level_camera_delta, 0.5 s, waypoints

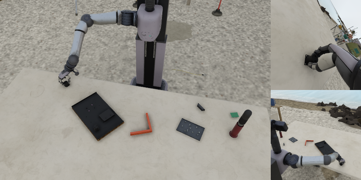R -513 1103 1029, 0 100 0, -94 0 -35, 21, tips 13 22 104, 20 57 105, 5 55 105, -8 34 50. Base. Camera 1125, -1 76 65, 100 1 0

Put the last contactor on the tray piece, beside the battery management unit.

R500485500500500500485t501510498i500495499m501495499r500501498 B500500500
